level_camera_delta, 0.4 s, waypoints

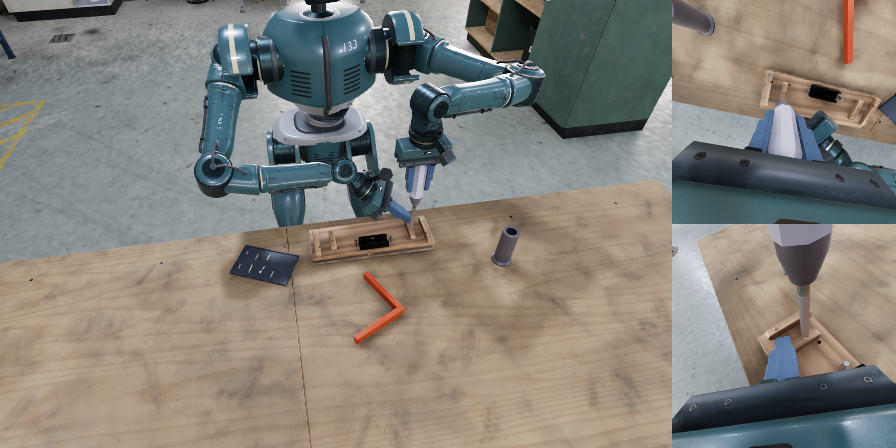R 167 766 797, 79 58 -19, -24 0 -97, 0. L 175 632 763, 0 100 0, -99 0 -16, 29. Base. Camera 819, -1 70 71, 100 2 0

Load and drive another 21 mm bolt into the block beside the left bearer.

R500501500500500500500 L500506500500500500471 B500500500
